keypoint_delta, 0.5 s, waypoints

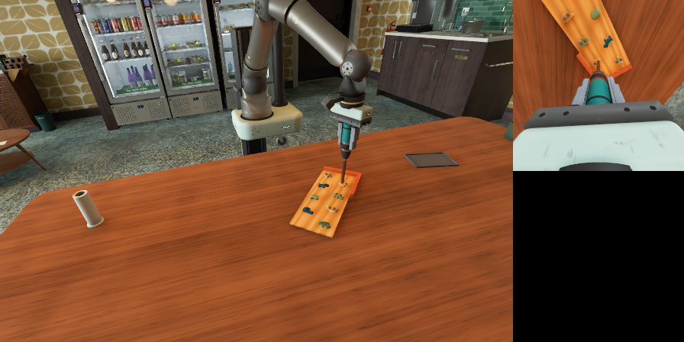R 252 358 707, 1 100 1, -53 0 85, 33. Base. Camera 522, -4 53 85, 100 8 0

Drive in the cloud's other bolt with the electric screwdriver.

R500504500495501511506501494
